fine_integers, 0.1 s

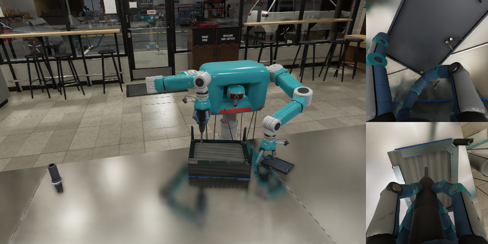R 430 -301 255, 0 0 -100, -36 93 0, 25, tips 0 -19 122, 18 0 122, 0 19 122, -19 0 122. L 502 38 27, 0 0 -100, 89 46 0, 0, tips 0 5 111, 75 0 122, 0 -6 110, -83 0 119. Base. Camera 1484 -544 793, -89 12 -45, 15 99 -3
42985,-30054,25456,5720,-30871,-50,2521,0,-1916,12235,1826,0,12211,0,1945,12214,-1933,0,12202,50151,3845,2654,-16387,-26783,68,0,0,493,11111,7550,0,12168,0,-572,10995,-8318,0,11872,0,0,0

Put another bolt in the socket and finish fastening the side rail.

42967,-30040,25560,5720,-30870,-46,1018,0,580,10736,-1574,300,9711,-100,-1757,9314,1467,300,9802,50153,3919,3002,-16443,-26744,71,0,0,108,10795,7515,0,12183,0,93,10458,-8518,0,11802,13,1,1
